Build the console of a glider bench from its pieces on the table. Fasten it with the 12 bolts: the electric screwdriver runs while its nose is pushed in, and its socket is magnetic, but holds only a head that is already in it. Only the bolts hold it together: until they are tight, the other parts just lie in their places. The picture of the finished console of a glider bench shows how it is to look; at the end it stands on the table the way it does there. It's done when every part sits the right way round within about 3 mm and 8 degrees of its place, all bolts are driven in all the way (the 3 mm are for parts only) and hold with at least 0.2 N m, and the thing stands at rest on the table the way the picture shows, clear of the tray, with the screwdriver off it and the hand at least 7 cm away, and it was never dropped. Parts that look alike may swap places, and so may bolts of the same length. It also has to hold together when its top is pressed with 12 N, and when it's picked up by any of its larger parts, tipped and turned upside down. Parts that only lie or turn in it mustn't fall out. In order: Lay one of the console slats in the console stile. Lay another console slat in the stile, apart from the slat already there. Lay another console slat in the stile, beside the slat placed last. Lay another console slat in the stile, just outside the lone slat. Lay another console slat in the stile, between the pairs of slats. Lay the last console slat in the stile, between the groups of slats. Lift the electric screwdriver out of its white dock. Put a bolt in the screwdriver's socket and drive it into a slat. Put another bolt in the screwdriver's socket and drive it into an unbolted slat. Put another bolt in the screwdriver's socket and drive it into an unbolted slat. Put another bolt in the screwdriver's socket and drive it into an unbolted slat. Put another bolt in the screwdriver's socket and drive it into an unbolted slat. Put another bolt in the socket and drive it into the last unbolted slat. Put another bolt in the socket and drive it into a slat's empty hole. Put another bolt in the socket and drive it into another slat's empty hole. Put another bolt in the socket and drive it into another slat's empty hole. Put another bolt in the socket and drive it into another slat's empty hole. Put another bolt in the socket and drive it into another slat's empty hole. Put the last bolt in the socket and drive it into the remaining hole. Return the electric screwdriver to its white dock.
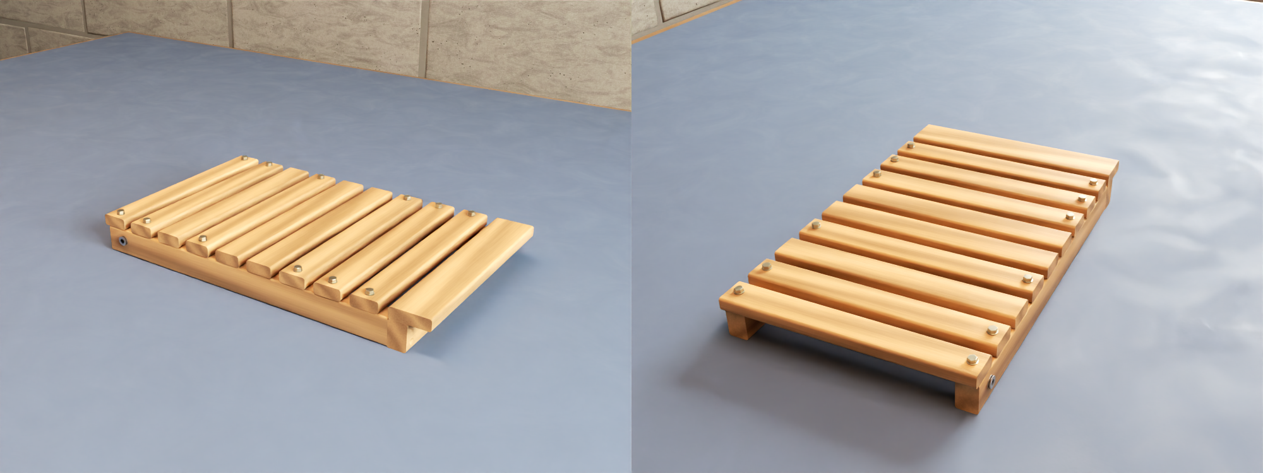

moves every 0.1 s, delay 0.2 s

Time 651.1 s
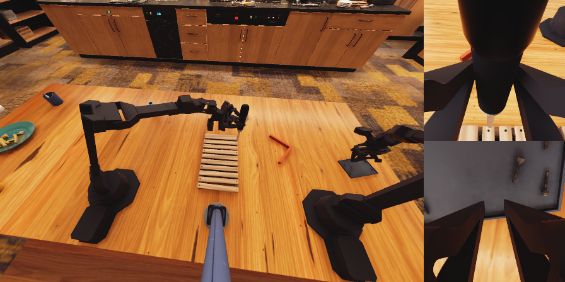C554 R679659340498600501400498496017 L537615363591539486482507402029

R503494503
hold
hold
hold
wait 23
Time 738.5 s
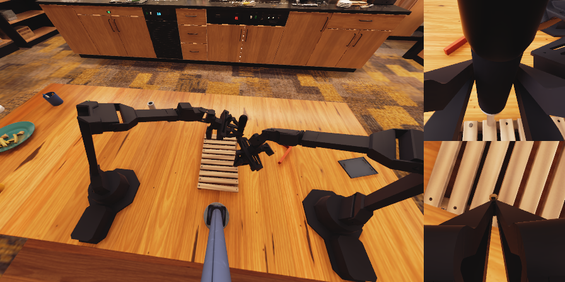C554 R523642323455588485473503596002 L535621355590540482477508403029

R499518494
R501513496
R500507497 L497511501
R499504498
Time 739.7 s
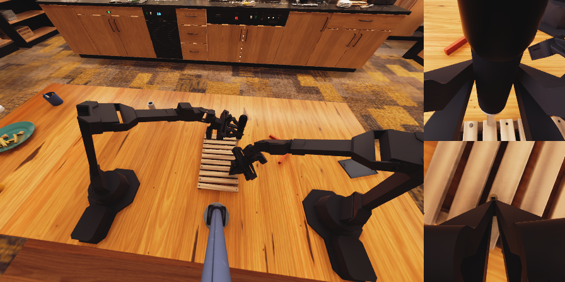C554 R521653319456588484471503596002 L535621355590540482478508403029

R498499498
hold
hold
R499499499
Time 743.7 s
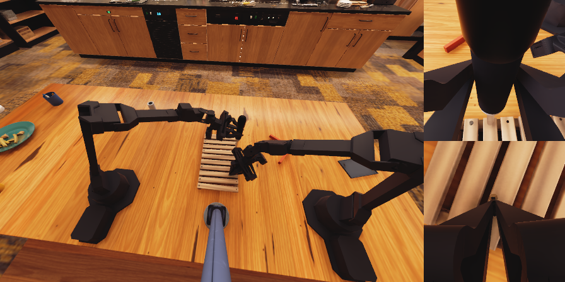C554 R521653318456588483471503596002 L535623355590540482478508403029

hold
hold
hold
hold
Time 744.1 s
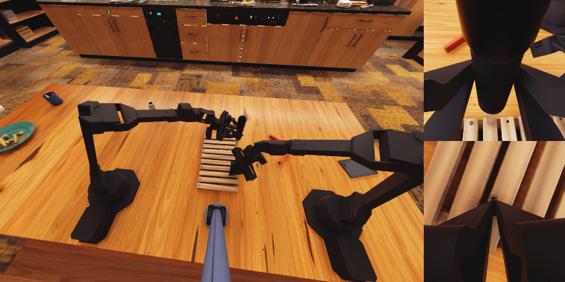C554 R521653318456588483471503596002 L535623355590540482477508403029

hold
hold
hold
hold
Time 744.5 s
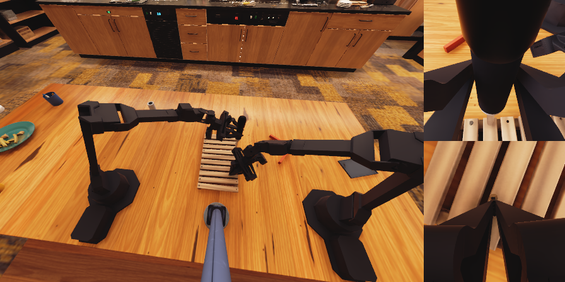C554 R521653318456588483471503596002 L535623355590540482477508403029

hold
hold
hold
hold
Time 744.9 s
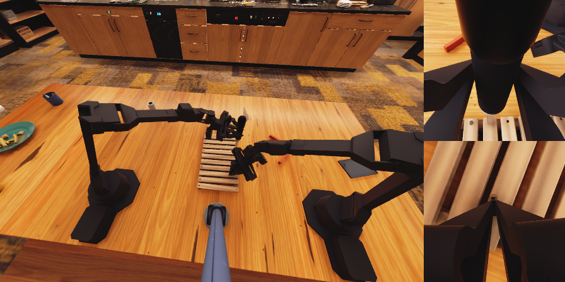C554 R521653318456588483471503596002 L535623355590540483478508403029

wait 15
L498507500
hold
hold
L499499500500500501500
L500485500501500499500
L500470501501500497500
L501456503502500494500
L501448502503500493500
L500439502
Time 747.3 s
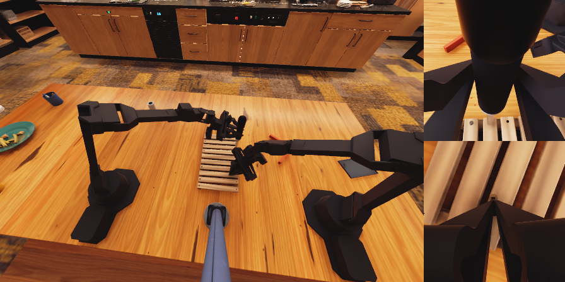C554 R521653318456588483471503596002 L535622355590541482477508403029

L500432502
L500432500
R500494499501500500500 L500437498
R496477499501500502500 L499439495
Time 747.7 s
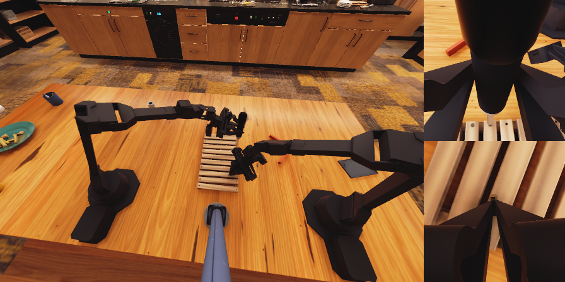C554 R521653318456588483471503596002 L535617356590541482478507403029

R499465497499499505500 L500439492504502493500
R507458492493497509500 L501439487
R515457489488496515500 L502439484504504493500
R523462487482495521500 L501440482
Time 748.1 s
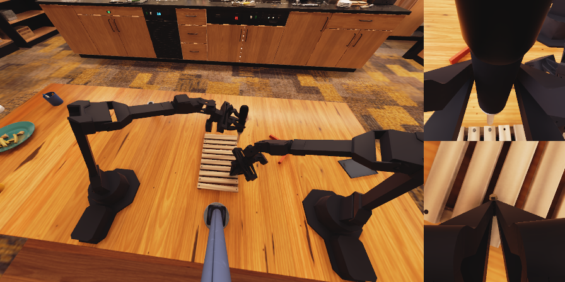C554 R522652317457588482471505596002 L535609356590540483478507403029

R523466488479497527500 L501440481504504493500
R518468493479500532500 L501441481503504493500
R512469502482506535500 L501442480503504493500
R509471513485511537500 L500444479503504493500
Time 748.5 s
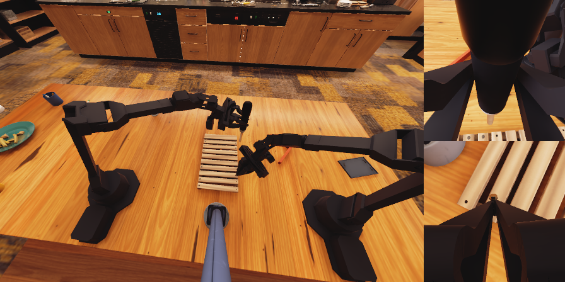C554 R528642313444575465462514591002 L536602351589540480475507403029

R508472525490516537500 L499444479503504493500
R510474535494520535500 L498443479503504493500
R513476541498523532500 L497443479503504493500
R516475542502524528500 L496443479
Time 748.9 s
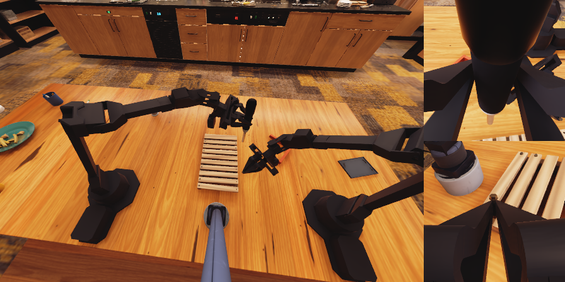C554 R532635315419542460462514591002 L537596346588540476471507405029

R513472537504520521500 L496444478504503493500
R506467528504513513500 L496445477503503493500
R499466519503506507500 L496446477503504494500
R496466512 L495447477503504494500
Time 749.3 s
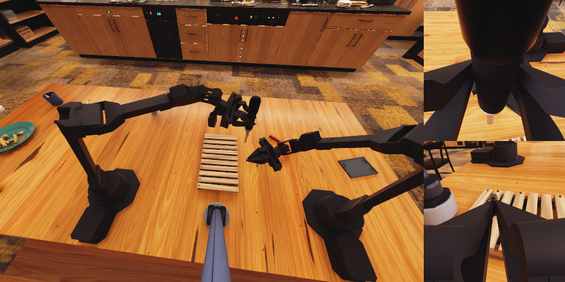C554 R536628328403514482482503598002 L538590341588540473468507405029

R496471510 L494449478
R497478507 L494452480503503493500
R498482506 L494458482
L493466486502502494500
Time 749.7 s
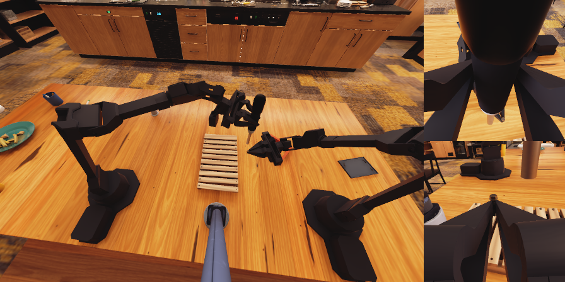C554 R536621332401510486487503599002 L538585336586541470465507407029

R499486504 L492471490
L492472493501500495500
R499489503 L493474496
R499491502502500502500 L496475497
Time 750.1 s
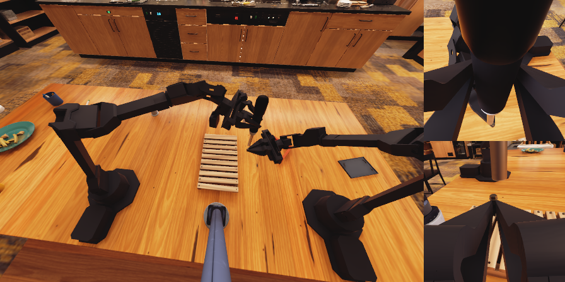C554 R536620333401510486487503599002 L538583332586541469463507408029

R500492501 L497476497
hold
hold
hold
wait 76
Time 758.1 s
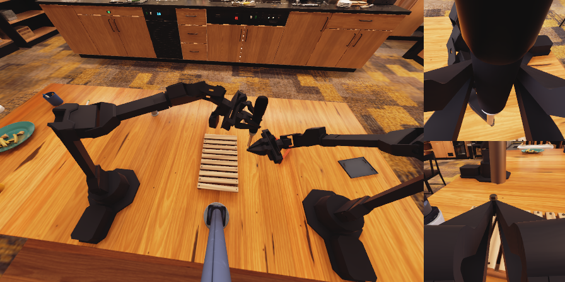C554 R536619333401510486486502599002 L538583332586541469463507408029

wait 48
R500490503
R500485504503500502500
R500482505
R500480506
R500481505
R500482504
R499481503504501503500 L497480498501500496500
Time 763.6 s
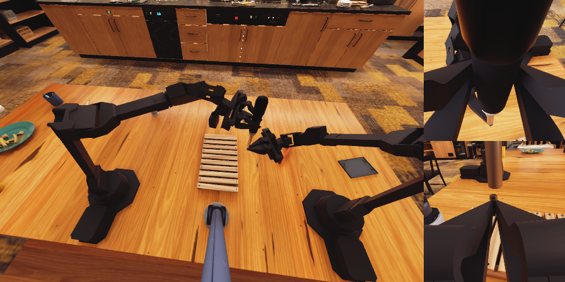C554 R536618334401510486486503599002 L538583332586541469463507408029

R499477503504501505500 L497484497501500498500
R498474504504501506500 L496488497501500499500
R498470504504501508500 L496493498501500500500
R497468504 L496494498
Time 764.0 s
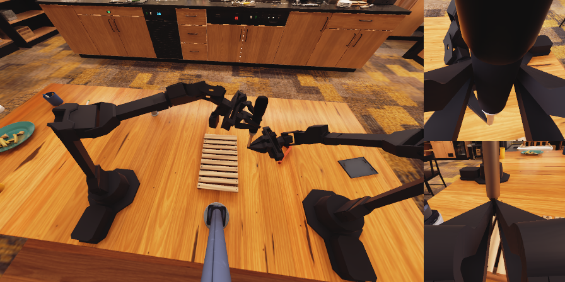C554 R536616334401510486486502599002 L538583332586541469463507408029

R497468504
R497469503505500507500
R497470502
R498472502
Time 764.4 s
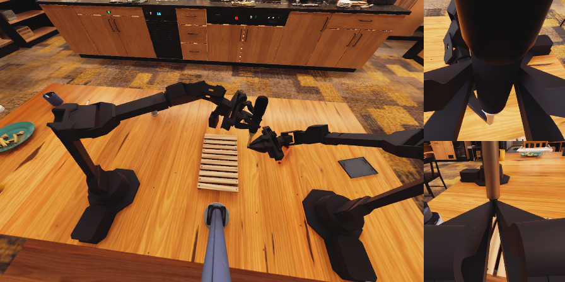C554 R535615334401508486486503599002 L538583332585542469463507407029

R498472502
R499478501504500505500 L497491497501501499500
R499486501503501503500 L498487497501501497500
R500489500502501502500 L498485497
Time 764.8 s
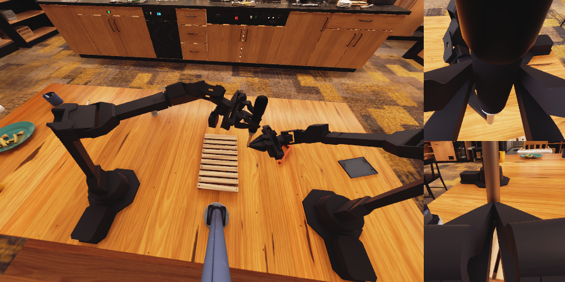C554 R535614335401508486486502599000 L538583332585542469463507407029

R500490501
hold
R500488500
hold
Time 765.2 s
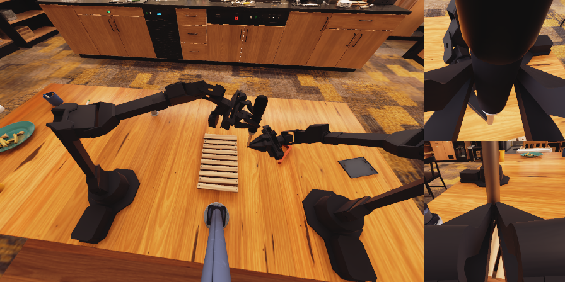C554 R535614335401509486486502599001 L538583332585542469463508408029

hold
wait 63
R500489501502500503514
R500489501502500503512
hold
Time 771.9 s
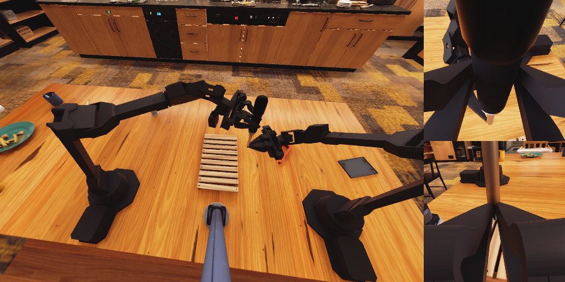C554 R535614334401508486486503599002 L538583332585542469462508408029

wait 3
R502489502 L499483495
R510491503502500502500 L500475495500500497500
R520493504 L501471498
R533495507503500501500 L502482505500498496500
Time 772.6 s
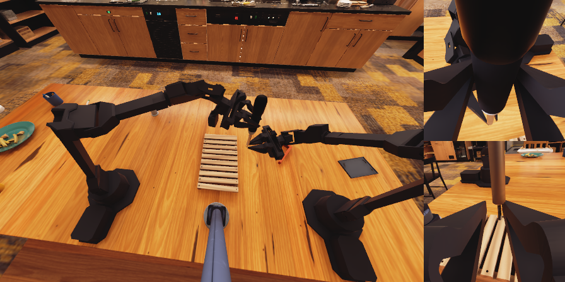C554 R535614334401508486486503599014 L538583332586542469463508408029

R541496510507500500500 L501500513500497496500
R545497518518500497500 L500520521499495497500
R546499526528499493500 L498536527498494498500
R547500531536498490500 L497545529499492499500
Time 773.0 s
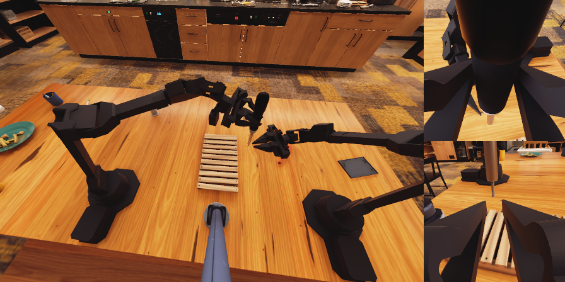C554 R543615336401509486486502599014 L538581333586541470463508407029

R548500534539497487500 L495546527499492500500
R551501533540496485500 L494542522499493500500
R554502532540496484500 L494534517499494499500
R557503532539495482500 L496525513
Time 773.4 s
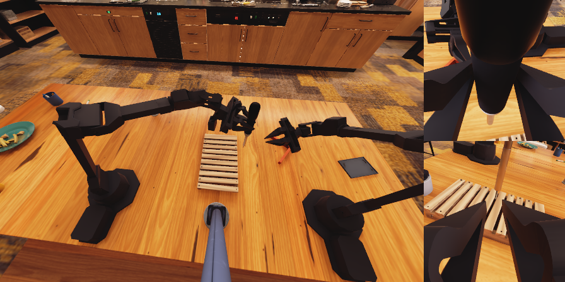C554 R558618345403522489483472595014 L537597341587542475469508405029

R561503532538495480500 L498516510
R565503531535494478500 L499509508
R569502529533493477500 L499503506
R572503526530492477500 L499499505
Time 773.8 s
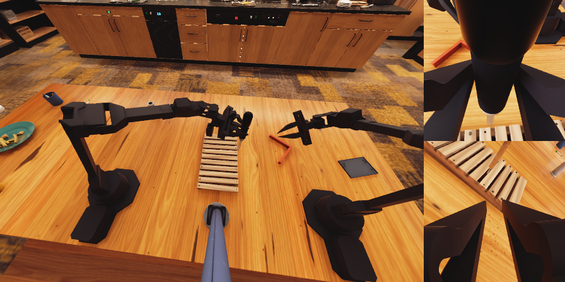C554 R575621354410543497470442575014 L536610345587544478472508404029

R573504522528492476500 L500497504
R574507519524492476500 L500495503
R575509516521491476500 L500493503
R575509514518491476500
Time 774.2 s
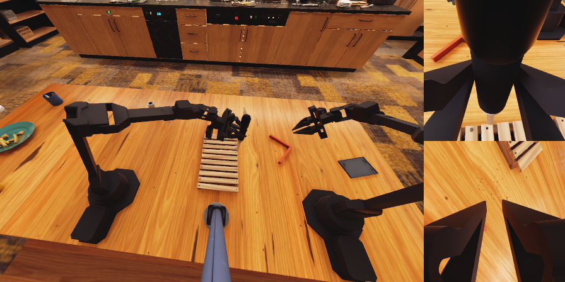C554 R597625362423563507448431550014 L535614347587543478473507404029

R576509511515490476500 L501488502
R576508508513490476500 L501482501501500496500
R576506504511490477503 L501478501
R577507501509490477500 L501477500
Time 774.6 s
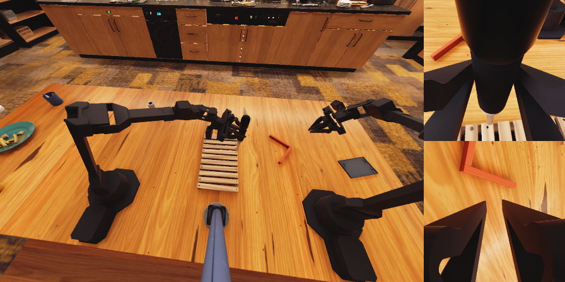C554 R620629366440579514427439530014 L535615347587543478473507404029

R578507498507490478500 L501477501501500495500
R577508494505490478500
R576507489503490479500
R575506486501490480500
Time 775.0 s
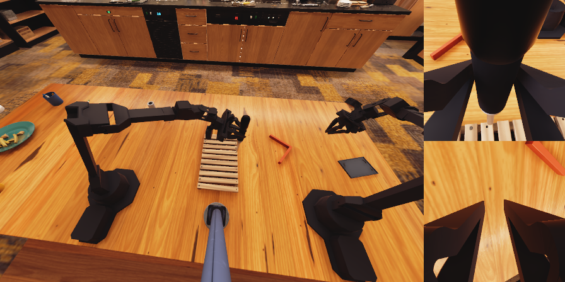C554 R644633365458590515411456515017 L535615347587544478473506404029

R575505483500489480500
R575506481498489481500
R574508478497489482500
R571511475495490483500
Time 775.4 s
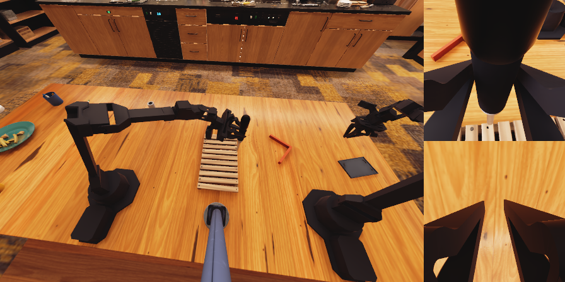C554 R667636360476596512403476503017 L535615347588543478473507404029

R565517473495490485500
R549528474496493489500
R532536477497495493500
R516538481
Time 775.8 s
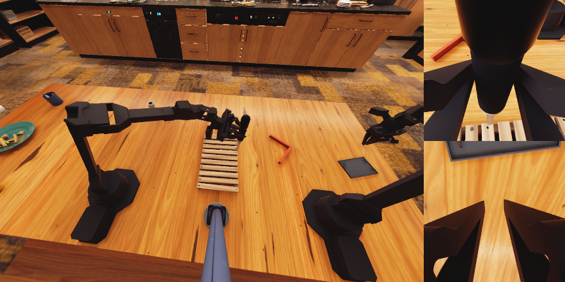C554 R688641352492600505401493491017 L535615347588543478473507404029

R506533486
R502524490
R501516493
R501510494
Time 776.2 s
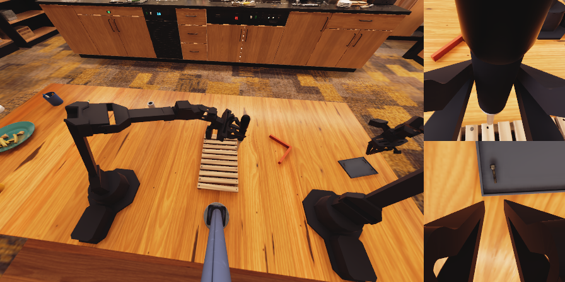C554 R696653345497600501401498487017 L535615347588543478473507404029

R502507496
R502504497
R502502498
hold
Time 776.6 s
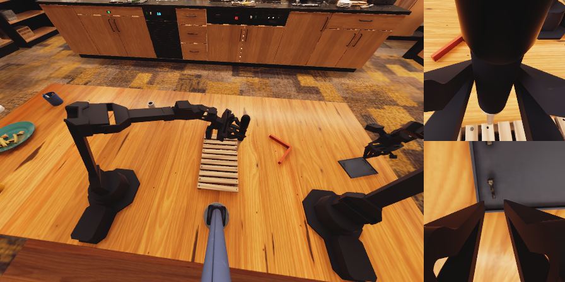C554 R696658343498600501401498487017 L535615347588543478473507404029

hold
R502495502501500498500
R503492503502500498500
hold
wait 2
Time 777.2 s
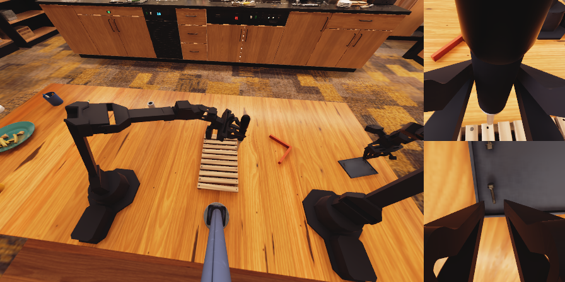C554 R696659343498600501401498487017 L535615347588543478473507404029

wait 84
R503495502501500498492 L501484501501500497500
R502499500 L500493503500499498500
R502503498501500499500 L499500504
R501504497 L498503505
R501504497 L498502505
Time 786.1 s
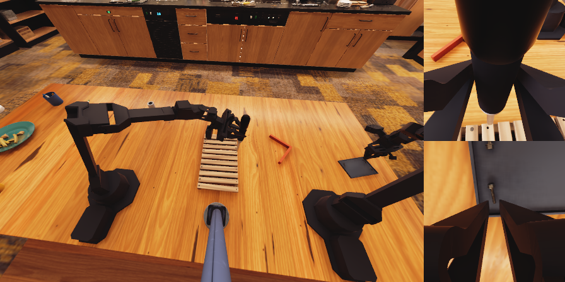C554 R696659343498600501401498487008 L535615347588543478473507404029

R501504497 L499497505
R501503498 L500495503
R502503499 L501494502
R502502499
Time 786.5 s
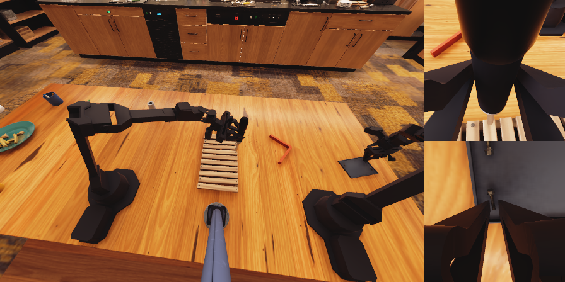C554 R696660341498600502401498487007 L534618348588543478473507404029

R501501499 L501494502
R501500499 L501495502
L501495502
R502499500 L501494502
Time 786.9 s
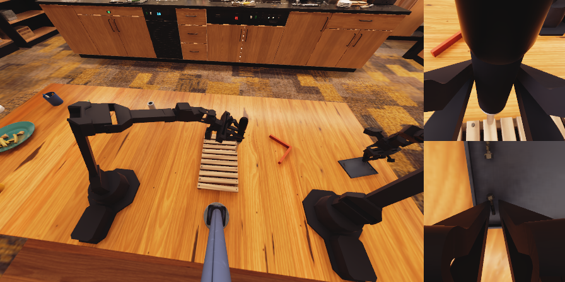C554 R696662341498600502401498487007 L534619348588543478473507404029

hold
R502497501500500499492 L502488502500499497500
R503494503501500498500 L502481502501499496500
R504492504 L503478501
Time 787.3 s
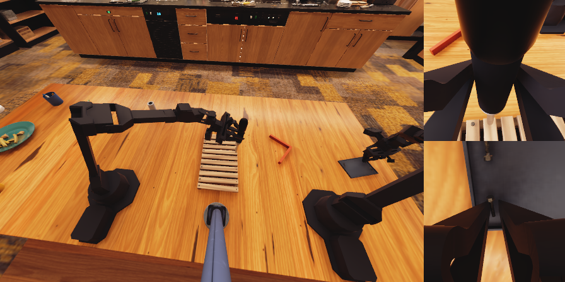C554 R696662341498600502401498487007 L534620348588543478473507404029

L503477501
hold
L503477501502500495500
R505487504502500498500
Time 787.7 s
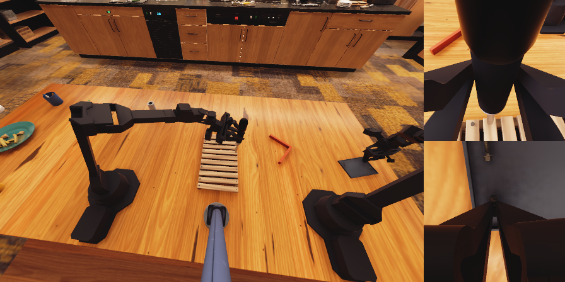C554 R696662341498600501401498487002 L534620348588543478473506404029

R506478505503500497500
R506468506
R506459506
R505457506
